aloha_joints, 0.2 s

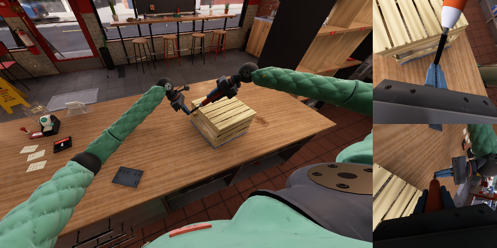R joints 44 83 -49 122 -72 50 -127, 645 -377 1094, 30 64 -71, 30 64 71, 30. L joints 54 6 -59 89 77 -87 134, 698 -264 986, -25 -52 -82, -90 43 1, 2. Torso joints 762. Base. Head -21 46. Camera 138 -37 1521, 64 -25 -73, -36 -93 0
[0.935, 0.105, -1.021, 1.559, 1.335, -1.520, 2.340, 0.02, 0.768, 1.451, -0.847, 2.133, -1.255, 0.872, -2.219, 0.28, 0.762, 0.000, 0.000, 0.000, -0.371, 0.802]

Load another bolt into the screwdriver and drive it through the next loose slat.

[0.933, 0.103, -1.019, 1.563, 1.336, -1.515, 2.342, 0.00, 0.766, 1.448, -0.849, 2.133, -1.252, 0.868, -2.221, 0.19, 0.762, 0.000, 0.000, 0.000, -0.370, 0.802]
